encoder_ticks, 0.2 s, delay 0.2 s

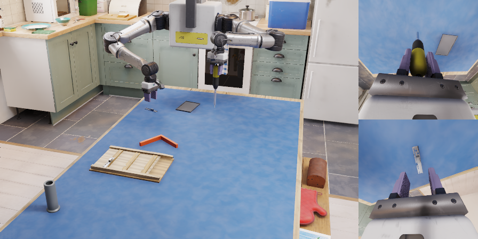R joints 75 33 -102 102 -107 74 1, 480 -128 77, 0 0 -100, 95 -32 0, 45. L joints 82 54 -80 115 85 -93 49, 481 249 269, 6 -2 -100, -20 -98 1, 32. Torso joints 502. Base. Camera 2425 655 877, -87 -27 -41, -30 95 0
2905,2427,891,3209,830,2887,2058,45,2984,2661,1138,3356,3013,991,2604,32,502,0,0,2048

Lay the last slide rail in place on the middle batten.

2900,2423,890,3202,827,2884,2056,20,2985,2661,1139,3356,3015,990,2603,0,502,0,0,2048
